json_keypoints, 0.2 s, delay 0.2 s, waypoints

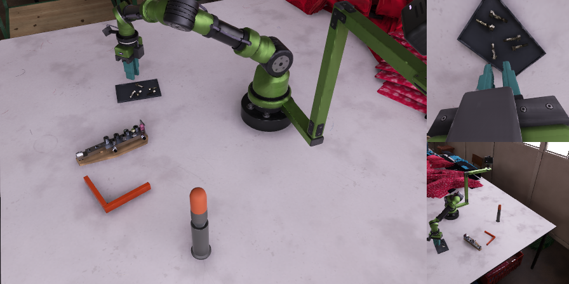R 364 -296 58, 3 -2 -100, 69 73 0, 19. Camera 510 875 858, -25 -67 -70, -93 36 -1
{"arm": {"points": [361.1, -293.5, 178.0, 351.1, -310.6, 58.0, 377.8, -282.3, 58.1]}}

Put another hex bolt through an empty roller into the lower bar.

{"arm": {"points": [362.5, -304.5, 162.1, 348.1, -318.4, 42.2, 376.4, -291.8, 42.0]}}
